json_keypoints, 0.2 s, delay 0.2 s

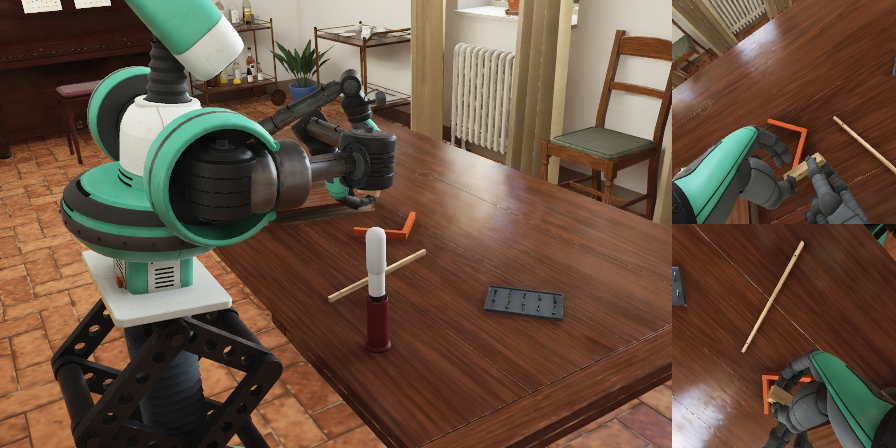R 528 142 144, 91 2 -42, -42 -13 -90, 17, tips 15 29 124, 23 61 125, 6 62 126, -10 42 57, -21 41 52. L 547 184 164, -42 -13 -90, -91 -2 42, 19, tips 15 -31 123, 24 -64 125, 6 -66 124, -10 -40 64, -21 -39 58. Base. Camera -231 -1052 706, 44 80 -41, 86 -50 -4
{"right": {"points": [418.8, 139.6, 194.5, 535.4, 144.0, 160.7, 519.8, 139.1, 127.0], "thumb": [14.6, 29.3, 124.2], "index": [23.4, 61.4, 125.5], "middle": [5.9, 62.0, 125.6], "ring": [-10.0, 42.3, 57.5], "little": [-21.3, 40.8, 52.5]}, "left": {"points": [597.2, 200.1, 271.8, 529.3, 183.9, 172.2, 565.0, 184.6, 155.5], "thumb": [15.5, -30.8, 123.3], "index": [23.6, -64.3, 124.7], "middle": [6.2, -66.0, 124.2], "ring": [-10.0, -40.5, 63.5], "little": [-21.4, -39.2, 57.7]}, "base": [0.0, 0.0, 0.000]}

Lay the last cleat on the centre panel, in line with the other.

{"right": {"points": [418.7, 139.7, 194.5, 532.2, 143.1, 154.2, 522.8, 140.1, 133.7], "thumb": [14.9, 36.4, 122.2], "index": [23.3, 58.1, 124.5], "middle": [6.6, 58.7, 124.4], "ring": [-10.5, 42.1, 57.6], "little": [-20.9, 40.8, 52.5]}, "left": {"points": [587.6, 198.6, 251.8, 519.4, 182.2, 152.3, 556.0, 182.9, 135.3], "thumb": [14.8, -27.6, 124.1], "index": [23.6, -65.6, 125.6], "middle": [6.2, -66.1, 125.0], "ring": [-10.0, -41.4, 65.0], "little": [-21.7, -39.2, 59.1]}}
